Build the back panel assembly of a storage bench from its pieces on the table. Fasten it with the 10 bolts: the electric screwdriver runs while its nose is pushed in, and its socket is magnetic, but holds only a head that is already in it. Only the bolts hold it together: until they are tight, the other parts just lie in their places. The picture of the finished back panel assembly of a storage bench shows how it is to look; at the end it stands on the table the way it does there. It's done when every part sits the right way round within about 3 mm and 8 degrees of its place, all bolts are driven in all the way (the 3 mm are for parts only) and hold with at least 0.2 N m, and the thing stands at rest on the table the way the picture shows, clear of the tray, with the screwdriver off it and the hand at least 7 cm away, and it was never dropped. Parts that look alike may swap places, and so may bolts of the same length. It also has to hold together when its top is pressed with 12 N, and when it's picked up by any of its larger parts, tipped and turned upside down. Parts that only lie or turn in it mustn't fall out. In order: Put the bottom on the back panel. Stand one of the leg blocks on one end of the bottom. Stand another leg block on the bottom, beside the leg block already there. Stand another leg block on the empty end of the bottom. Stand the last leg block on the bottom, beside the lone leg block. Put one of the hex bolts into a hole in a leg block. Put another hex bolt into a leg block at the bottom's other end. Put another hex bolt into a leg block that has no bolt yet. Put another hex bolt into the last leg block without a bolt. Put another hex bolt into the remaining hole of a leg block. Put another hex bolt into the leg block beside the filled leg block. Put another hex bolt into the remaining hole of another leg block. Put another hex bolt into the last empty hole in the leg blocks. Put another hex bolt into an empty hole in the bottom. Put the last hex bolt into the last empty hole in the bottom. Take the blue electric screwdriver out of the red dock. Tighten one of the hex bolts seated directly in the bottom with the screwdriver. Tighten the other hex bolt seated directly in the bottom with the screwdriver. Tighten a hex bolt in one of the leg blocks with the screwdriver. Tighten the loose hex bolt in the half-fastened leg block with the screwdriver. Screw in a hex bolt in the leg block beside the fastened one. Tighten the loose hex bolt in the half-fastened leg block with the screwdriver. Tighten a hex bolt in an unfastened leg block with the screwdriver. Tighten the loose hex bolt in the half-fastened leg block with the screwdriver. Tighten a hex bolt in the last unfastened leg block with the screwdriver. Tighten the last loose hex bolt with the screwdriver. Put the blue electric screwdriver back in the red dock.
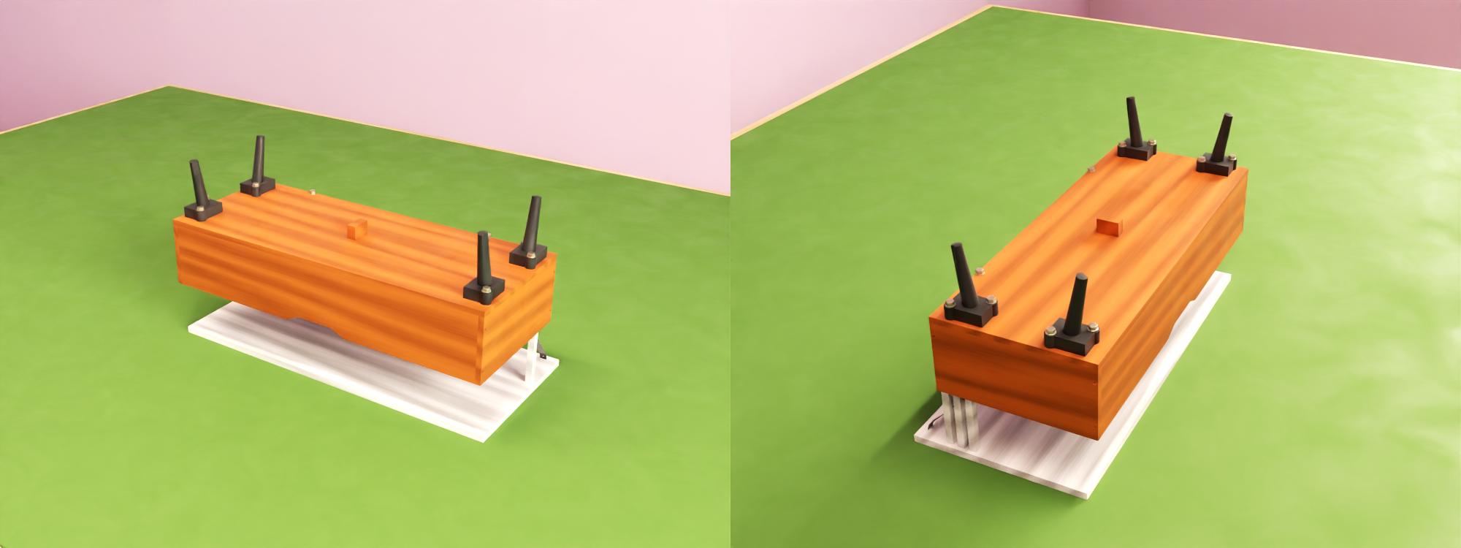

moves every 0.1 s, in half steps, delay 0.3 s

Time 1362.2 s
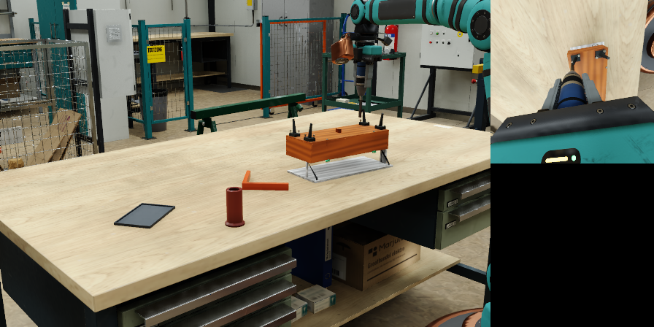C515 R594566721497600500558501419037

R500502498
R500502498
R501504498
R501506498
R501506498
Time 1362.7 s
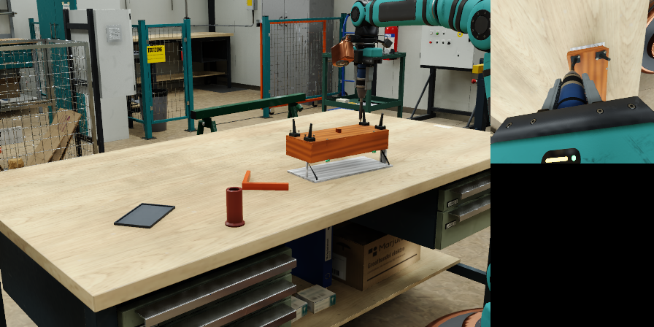C515 R594567721497600500558501419037

hold
R500504498500500498500
hold
hold
hold
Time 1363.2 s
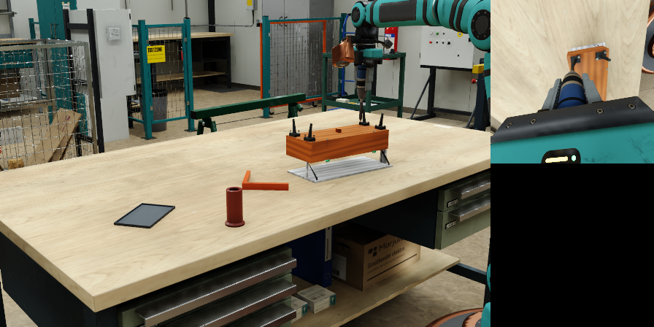C515 R594568721497600500558502419037

hold
hold
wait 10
R500502498
R500506498
R500508498
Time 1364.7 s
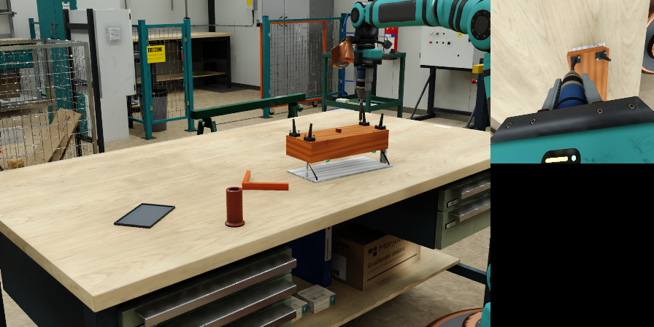C515 R594568721498600500558501419037

R501508498
hold
R501506498
hold
R500506498
hold
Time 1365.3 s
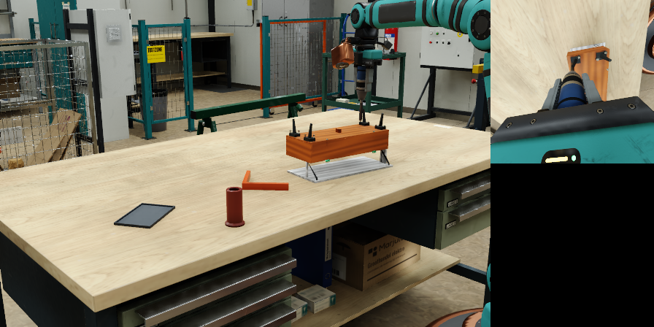C515 R594569721497600500558501419037

hold
hold
hold
R500506498
hold
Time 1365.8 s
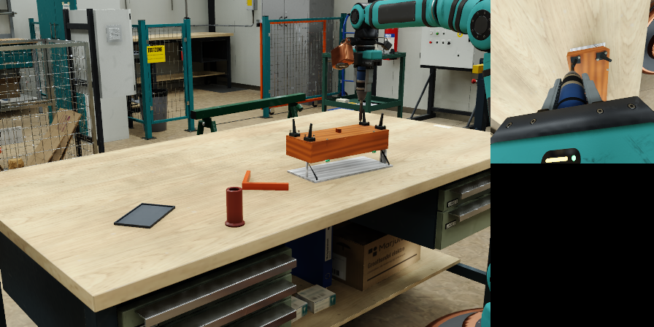C515 R594569721498600500558501419037

hold
hold
R501506498
hold
hold
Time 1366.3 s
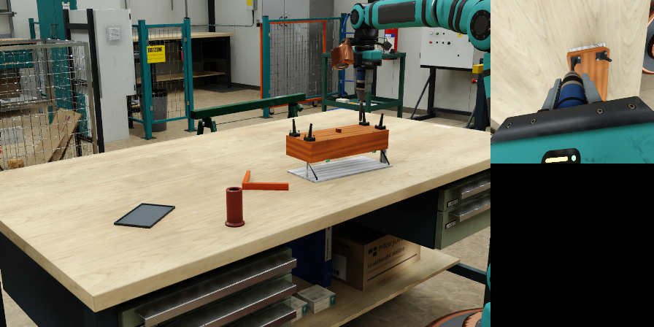C515 R594569721498600500558501419037

hold
hold
hold
R500506498
hold
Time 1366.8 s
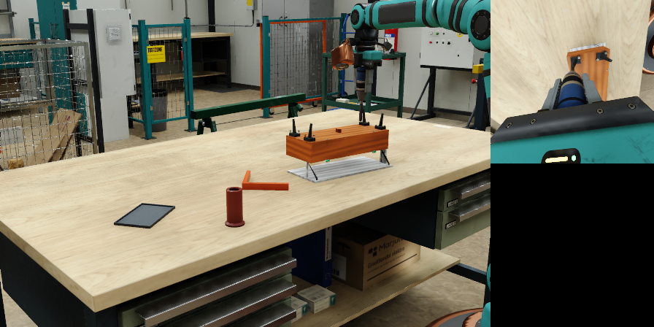C515 R594569721498600500558501419037

hold
R501506498
hold
hold
hold
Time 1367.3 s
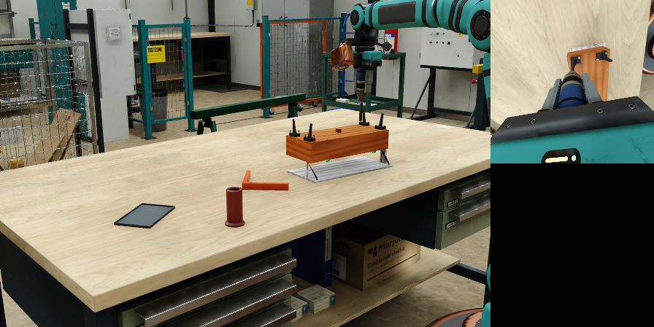C515 R594570721498600500558501419037

hold
R500506498
hold
hold
hold
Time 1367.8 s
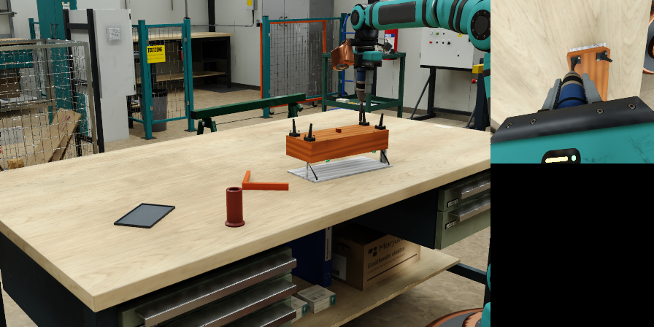C515 R594570721498600500558501419037

hold
R501506498
hold
hold
R500506498
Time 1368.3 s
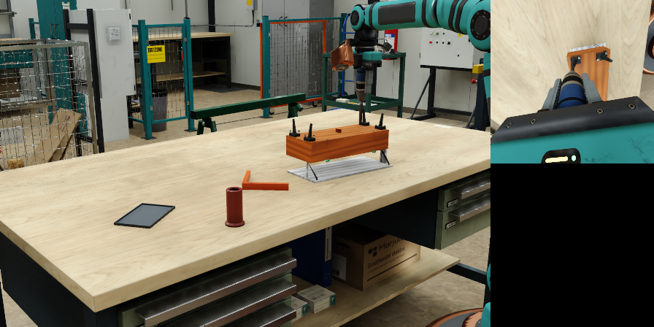C515 R594570721498600500558501419037

hold
hold
hold
hold
hold
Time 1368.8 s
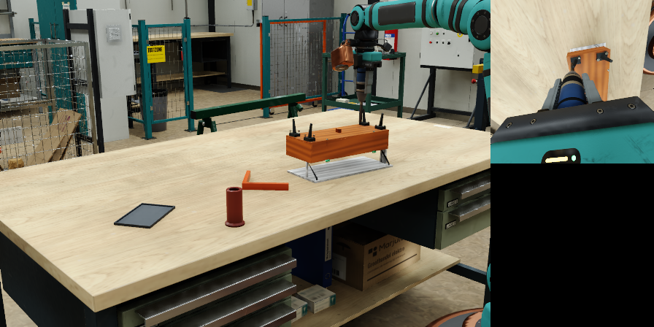C515 R594570721498600500558501419037

hold
hold
hold
hold
hold
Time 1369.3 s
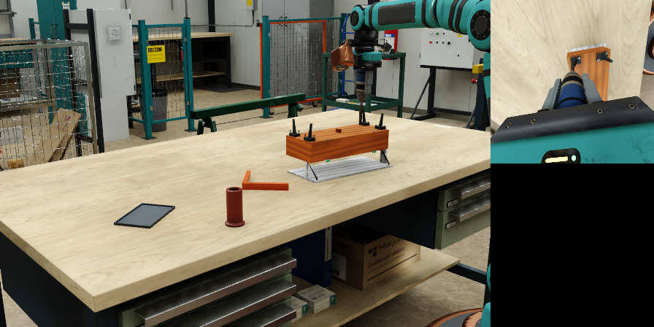C515 R594570721498600500559501419037

hold
hold
hold
R501504498
R501500498502500500500
R499496496501500498500
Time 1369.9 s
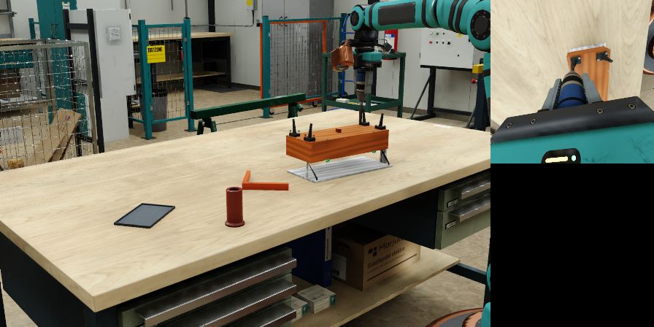C515 R594570721498600500558501419037

R492494492506500490500
R484496486512500482500
R476498479517500477500
R471500476518500475500
R472502478518500473500
